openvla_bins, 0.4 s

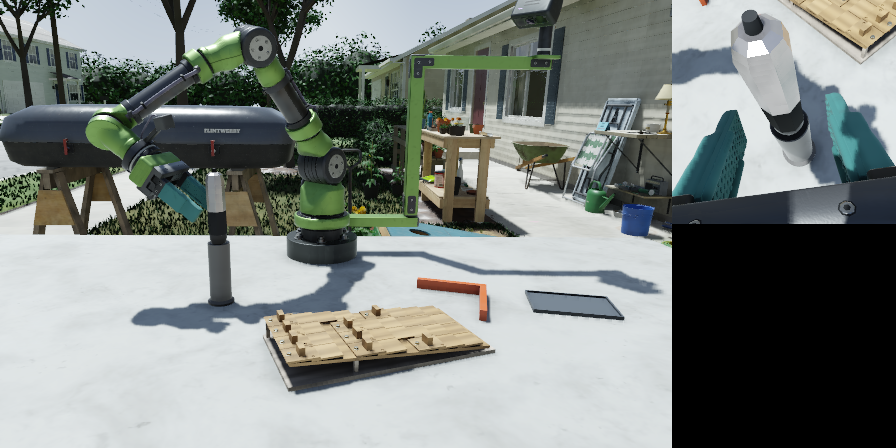R -236 -29 877, 77 64 -1, -21 24 -95, 60. Camera 359, 1 -97 -24

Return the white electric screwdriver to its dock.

103 106 129 128 128 128 162
